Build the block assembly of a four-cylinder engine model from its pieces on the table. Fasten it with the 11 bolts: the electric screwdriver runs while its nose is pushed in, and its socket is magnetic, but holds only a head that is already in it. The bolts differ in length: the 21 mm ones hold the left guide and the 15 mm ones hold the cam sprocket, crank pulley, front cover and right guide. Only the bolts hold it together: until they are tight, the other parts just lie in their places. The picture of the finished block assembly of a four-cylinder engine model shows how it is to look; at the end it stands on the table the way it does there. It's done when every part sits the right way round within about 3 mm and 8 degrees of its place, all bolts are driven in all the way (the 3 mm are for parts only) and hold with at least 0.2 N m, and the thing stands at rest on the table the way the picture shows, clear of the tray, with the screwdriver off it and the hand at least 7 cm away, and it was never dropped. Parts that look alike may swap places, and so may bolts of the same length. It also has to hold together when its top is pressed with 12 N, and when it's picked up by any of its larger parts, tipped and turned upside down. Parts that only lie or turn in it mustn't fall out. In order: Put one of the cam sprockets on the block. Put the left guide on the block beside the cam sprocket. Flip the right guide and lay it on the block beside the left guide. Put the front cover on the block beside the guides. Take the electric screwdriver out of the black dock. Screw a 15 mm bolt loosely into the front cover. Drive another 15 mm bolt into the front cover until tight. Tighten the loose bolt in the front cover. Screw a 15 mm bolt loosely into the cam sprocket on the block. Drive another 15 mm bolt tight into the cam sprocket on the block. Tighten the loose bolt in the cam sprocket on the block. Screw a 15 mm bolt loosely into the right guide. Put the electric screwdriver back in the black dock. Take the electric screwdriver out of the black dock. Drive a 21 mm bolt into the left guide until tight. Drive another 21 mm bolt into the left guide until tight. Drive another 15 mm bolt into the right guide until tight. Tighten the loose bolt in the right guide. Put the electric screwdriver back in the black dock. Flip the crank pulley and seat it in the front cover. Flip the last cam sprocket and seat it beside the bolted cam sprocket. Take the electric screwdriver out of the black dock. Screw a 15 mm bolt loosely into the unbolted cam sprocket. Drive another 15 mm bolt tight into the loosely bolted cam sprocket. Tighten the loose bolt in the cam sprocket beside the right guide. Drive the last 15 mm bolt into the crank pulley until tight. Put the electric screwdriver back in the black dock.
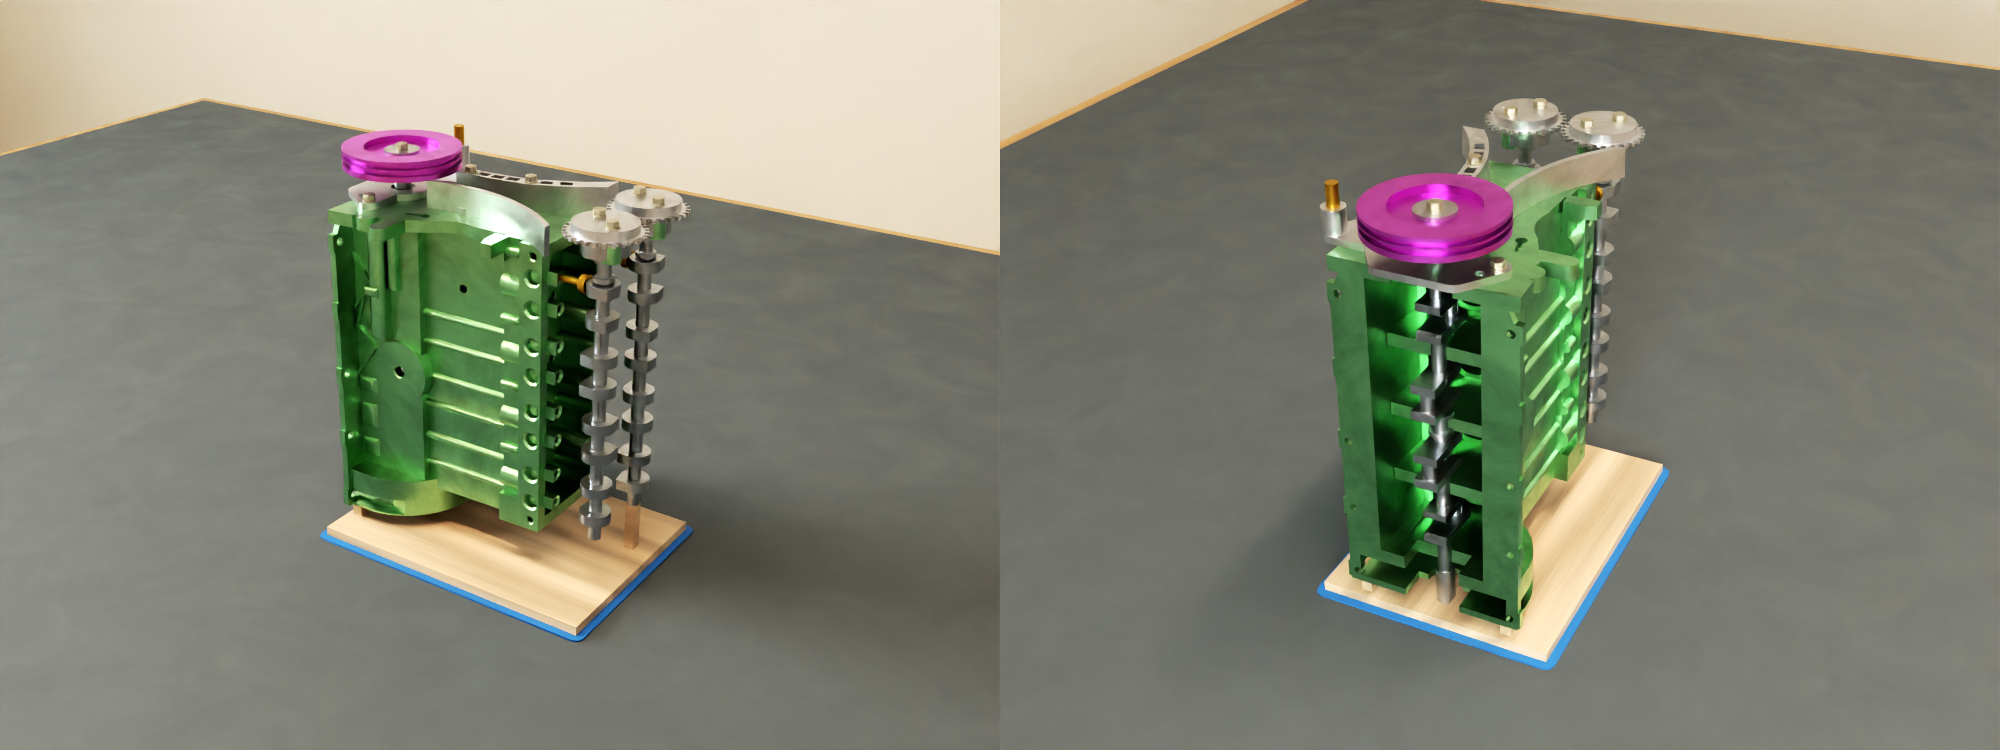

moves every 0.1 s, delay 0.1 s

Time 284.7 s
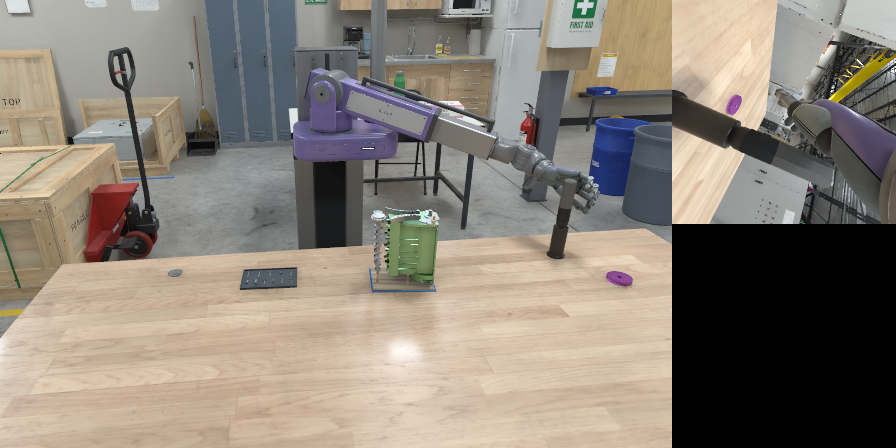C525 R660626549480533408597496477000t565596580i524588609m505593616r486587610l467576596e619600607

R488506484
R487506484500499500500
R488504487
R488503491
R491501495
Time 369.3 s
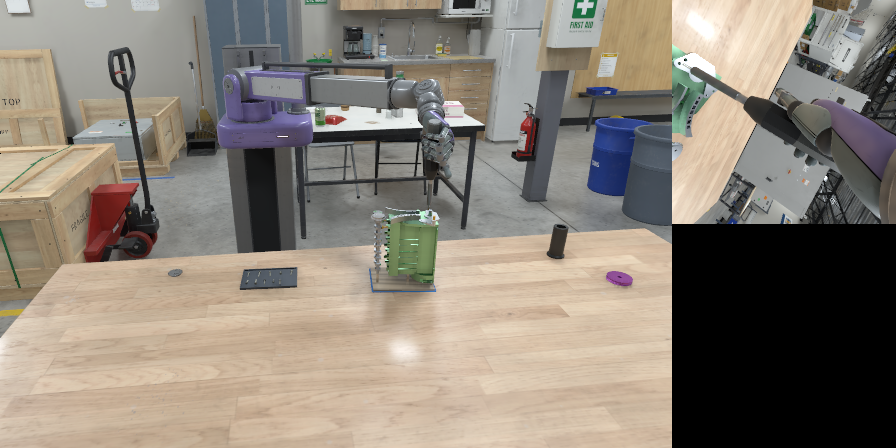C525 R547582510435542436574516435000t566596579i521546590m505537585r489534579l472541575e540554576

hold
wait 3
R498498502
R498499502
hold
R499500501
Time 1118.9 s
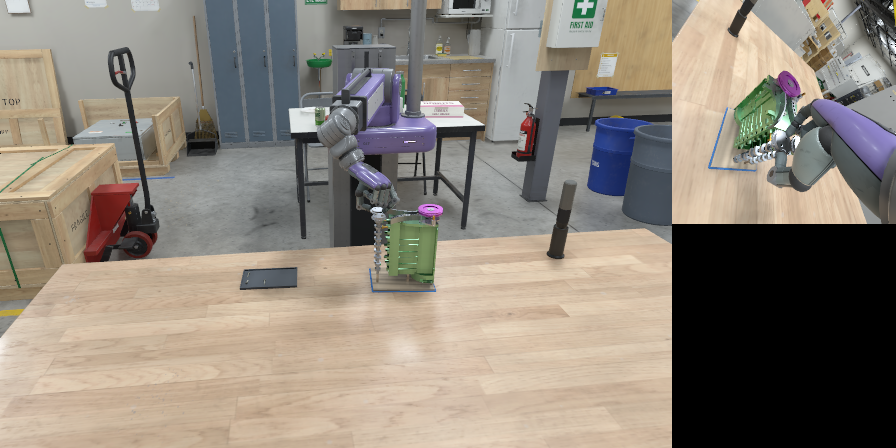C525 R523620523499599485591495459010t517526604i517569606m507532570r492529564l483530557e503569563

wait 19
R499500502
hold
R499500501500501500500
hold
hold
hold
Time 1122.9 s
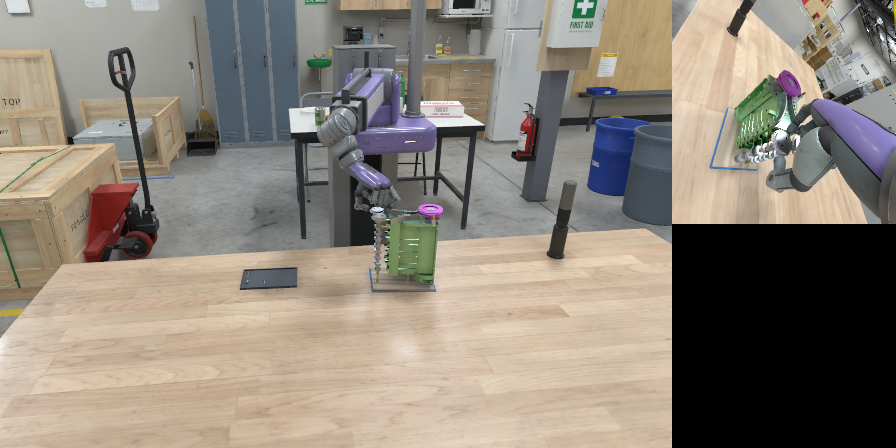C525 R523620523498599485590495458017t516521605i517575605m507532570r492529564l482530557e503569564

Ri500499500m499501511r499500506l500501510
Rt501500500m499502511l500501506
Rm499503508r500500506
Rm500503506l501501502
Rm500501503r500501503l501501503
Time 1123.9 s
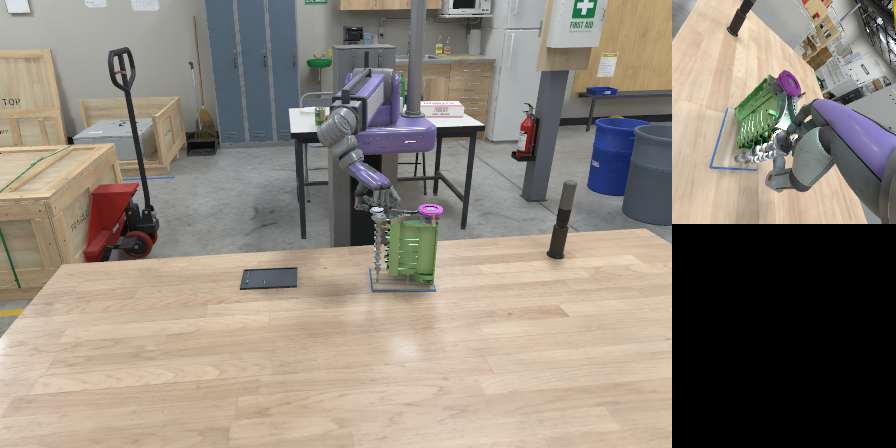C525 R523620523498599485590495458019t517521605i517575605m506536586r492531578l482532570e503569564

R500485500
R500482501
R499480501
R499481501
R499487500
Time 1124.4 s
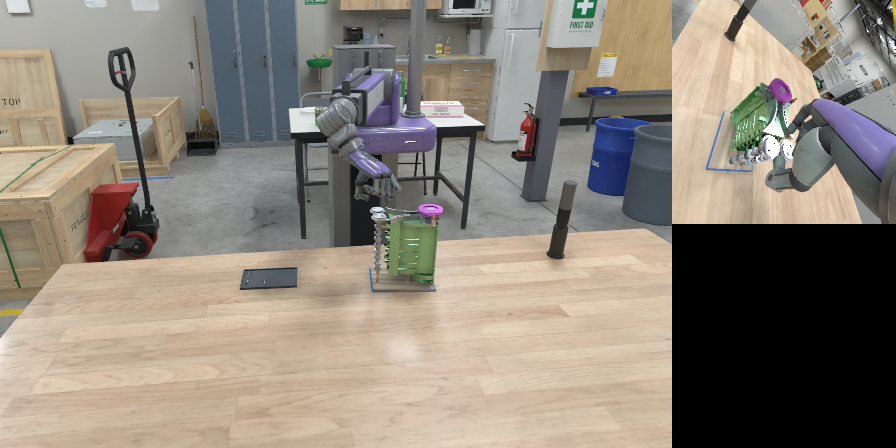C525 R523611523498599485590495458019t517521605i517575605m506536586r492531578l482532570e503562564

hold
hold
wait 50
Rt502501501i500501500
Rt521511504i501504501m500504506r499501503
Rt541529500i503508502m499518516r498510513l498503506
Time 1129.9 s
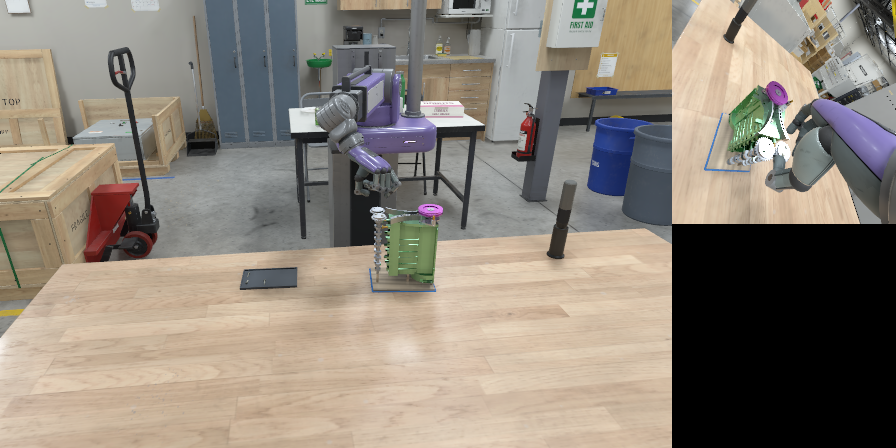C525 R523610523498599485590495458019t517521605i517575605m506536586r492531578l482532570e503561563

Rt547547487i505510503m498535526r496528526l493515516
Rt530557474i504510503m499546522r496547528l488533523
Rt507548473i504506502m500536512r497542518l486536518
Rt497528482m500521504l491527509
Rt494513492m500510500r500512501l498512502
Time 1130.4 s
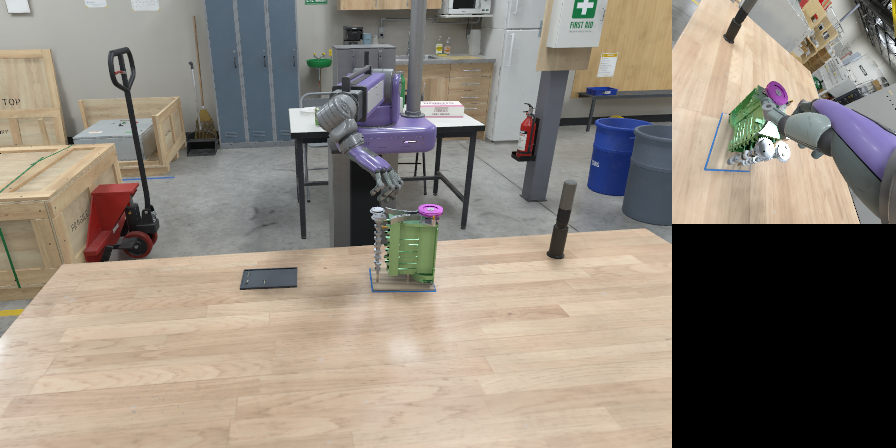C525 R523610523498599485590495458000t570588584i523588609m505586616r487579611l468567595e503561563

Rt496505498r500505500l499506500
Rm500502500
hold
Rl500501500
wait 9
R502499501
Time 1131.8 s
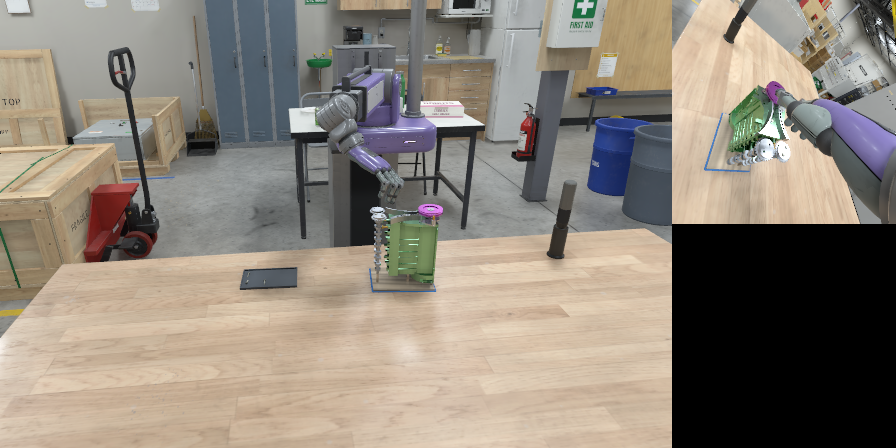C525 R523610523498599485590495458000t564596579i524588610m505593616r486587611l467576596e503561563

R512497501500497502500
R525495502500494505500
R539494503501493507500
R548493505502492508500
R553493506502493510500
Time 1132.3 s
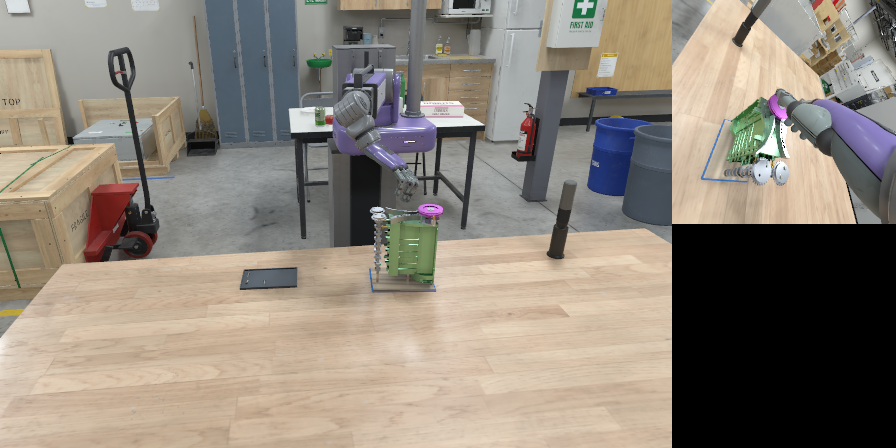C525 R537608524491599486594504466000t564596579i524588610m505592616r486587611l467576596e517557562

R553493506502494511500
R554492508501496511500
R554492510500498511500
R554492511499500511500
R555493512498502511500
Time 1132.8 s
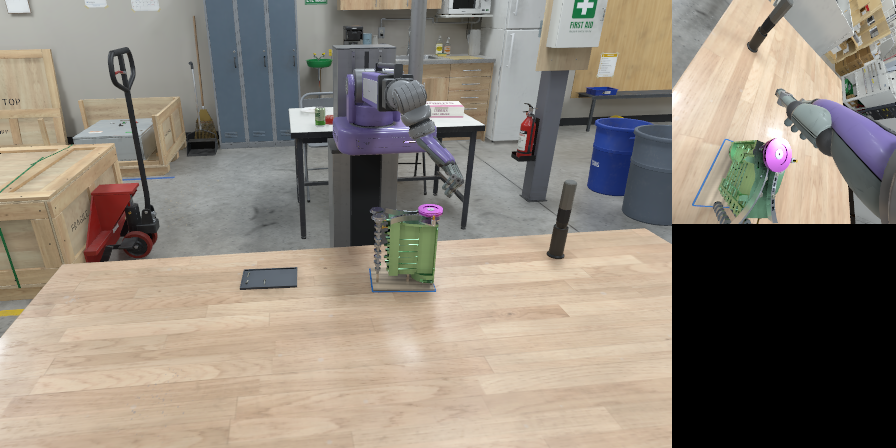C525 R563604528472595487593524471000t564596579i524588610m505592616r486587611l467576596e547552564

R554494512496504510500
R554494513494505510500
R552494513492506509500
R552494513490507508500
R551493512488507506500
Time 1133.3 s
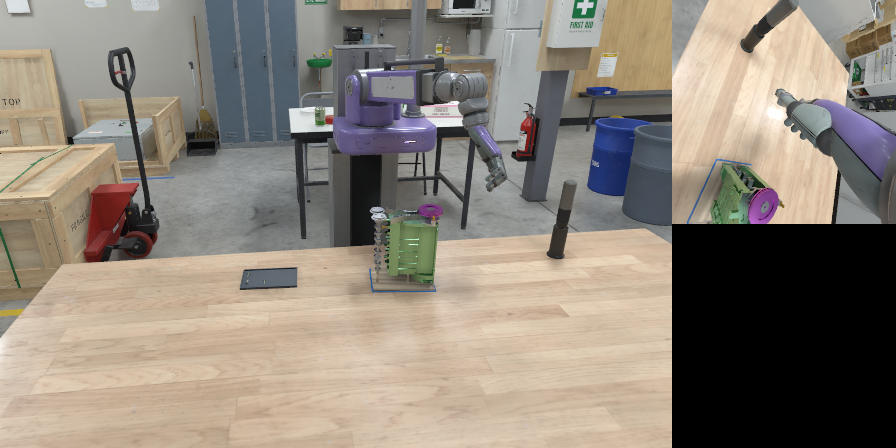C525 R590602534454587481584536459000t564596579i524588610m505592616r486587611l467576596e577549574

R551493511487507504500
R551493512486507502500
R552494512486506501500
R552494512485505500500
R552495513485504500500
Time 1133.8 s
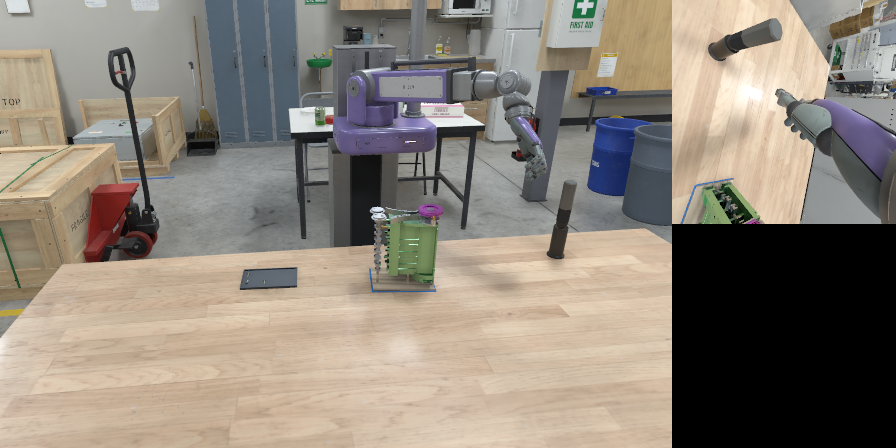C525 R613598538447579469577529443000t564596579i524588610m505592616r486587611l467576596e598550584

R551497515484504499500
R551499517484503498500
R551501517485502498500
R551504517485501498500
R550508516484500499500
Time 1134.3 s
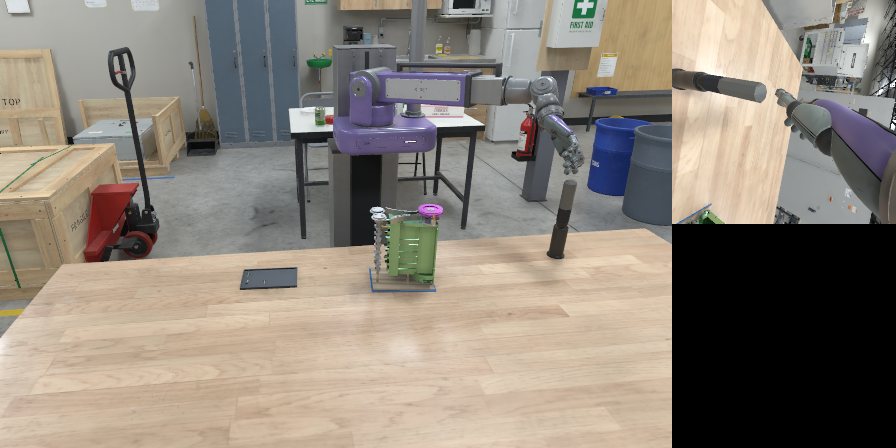C525 R642598546446568451573509433000t564596579i524588610m505592616r486587611l467576596e626559601

R548513515484499501500
R546521514484499503500
R543529513484499505500
R536535509486499507500
R528538506487499509500
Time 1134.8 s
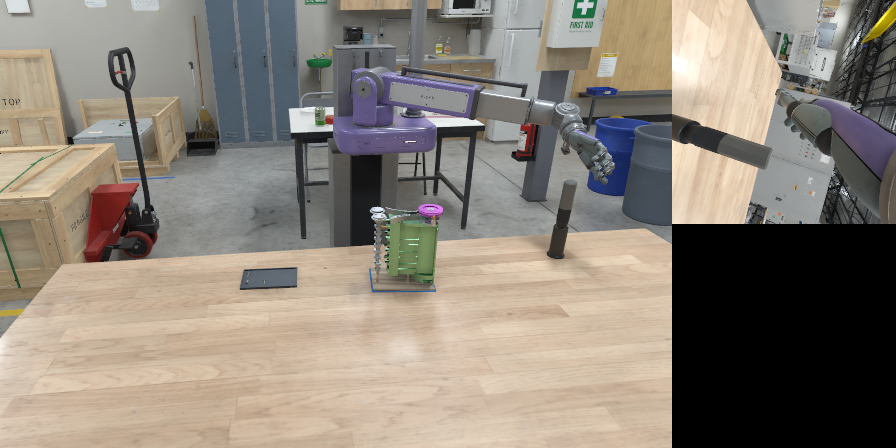C525 R665609552443549434574496433000t564596579i524588610m505592616r486587611l467576596e649579612

R518539502489500510500
R510536501491500509500
R504522500495500505500
R501509500498500502500
hold
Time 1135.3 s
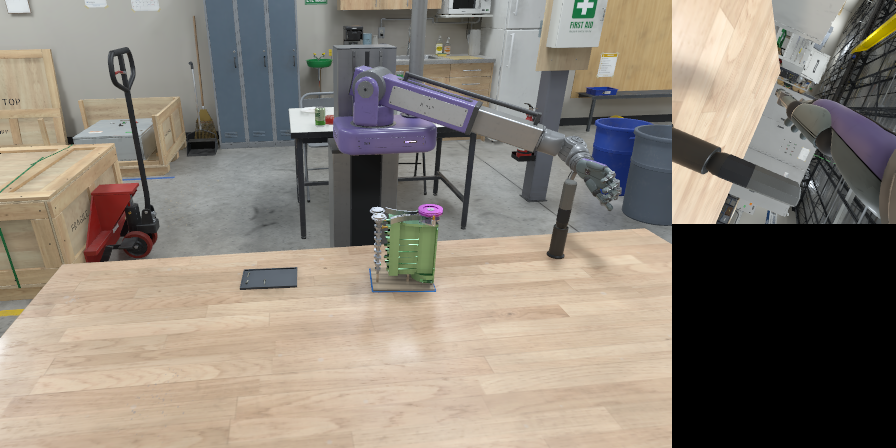C525 R670622552438532429574496433000t564596579i524588610m505592616r486587611l467576596e657597615

hold
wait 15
R498499500
R492501497500503500500
R483504492500508500500
R478506489500511500500
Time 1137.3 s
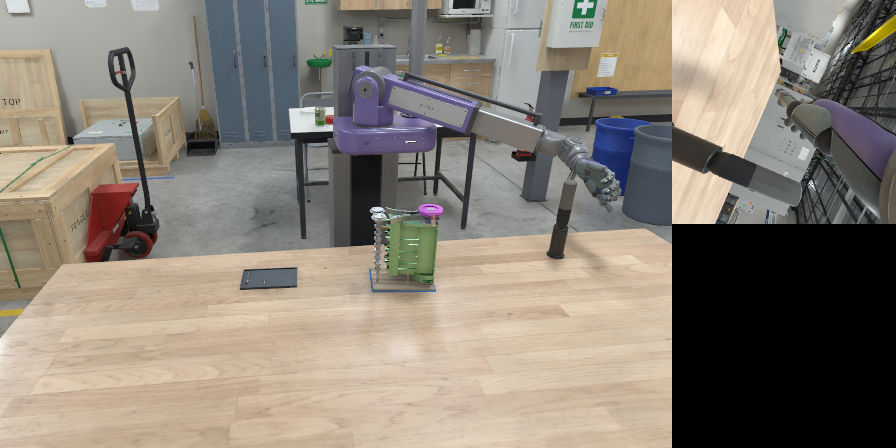C525 R668623551436533431572496431000t564596579i524588610m505592616r486587611l467576596e657598613

R476507489500512500500
R478506490500511500500
R481505492500509500500
R488503496
R495501499500502500500
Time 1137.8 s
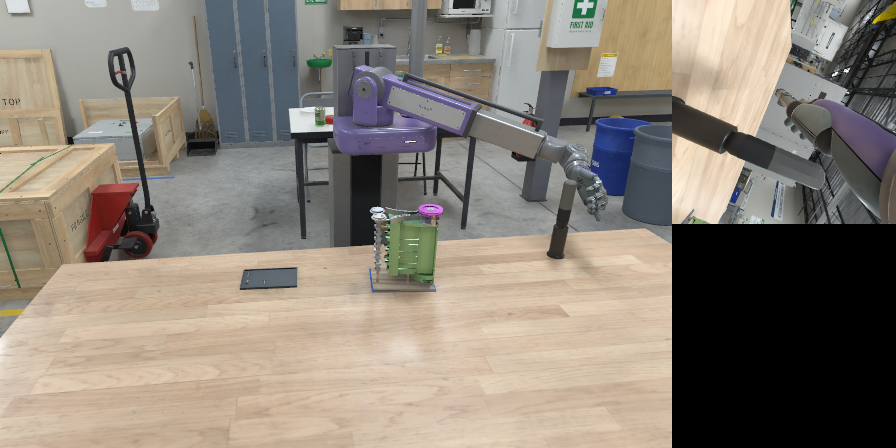C525 R658626547425533442560496420000t564596579i524588610m505592616r486587611l467576596e656600608

hold
hold
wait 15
R498499500
R491501498
R482504496
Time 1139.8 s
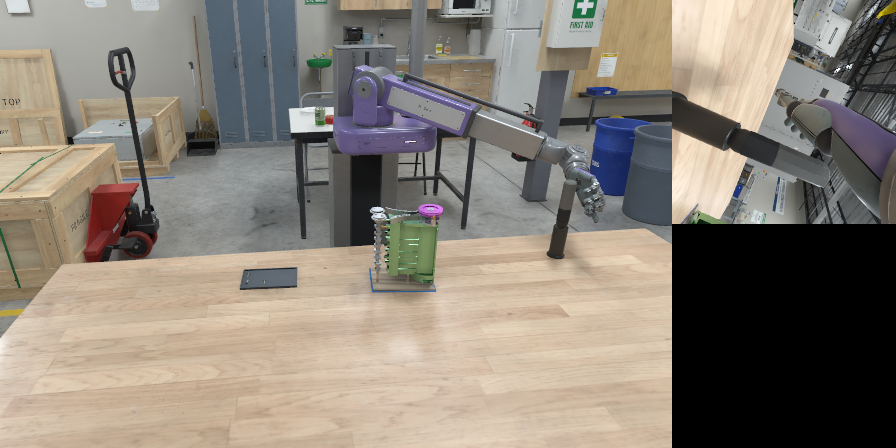C525 R657626547424532444559496419000t564596579i524588610m505592616r486587611l467576596e655601607

R478506495
R478507496
R482505498500500499500
R485503500
R490501501
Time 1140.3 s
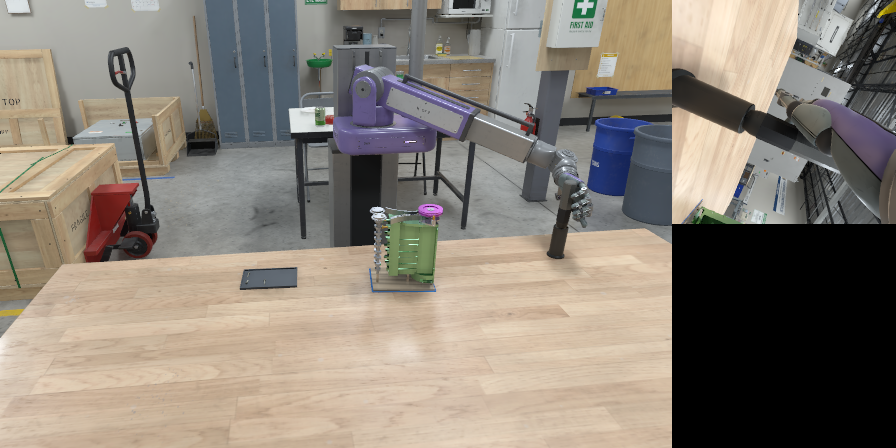C525 R648630545424533444559496419000t564596579i524588610m505592616r486587611l467576596e646603606

hold
hold
hold
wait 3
Ri499492499m500492499r500492499
Ri499485497m500484497r501484497
